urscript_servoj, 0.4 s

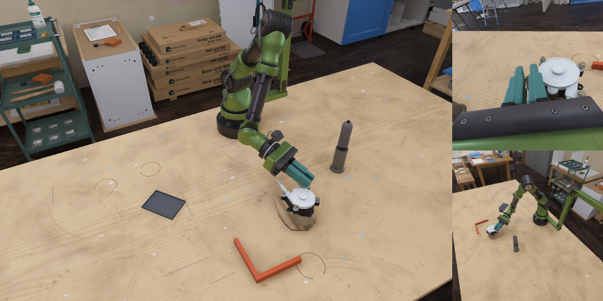R joints -13 35 -35 135 108 89 -1, 457 -8 112, 86 40 -31, 42 -91 -1, 11. Camera 960 -464 783, -70 30 -65, 42 90 -4
servoj([-0.2252, 0.6136, -0.6108, 2.3610, 1.8812, 1.5567, -0.0184])
rq_move(226)

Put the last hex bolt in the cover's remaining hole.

servoj([-0.2211, 0.6247, -0.6055, 2.3596, 1.8832, 1.5665, -0.0279])
rq_move(185)
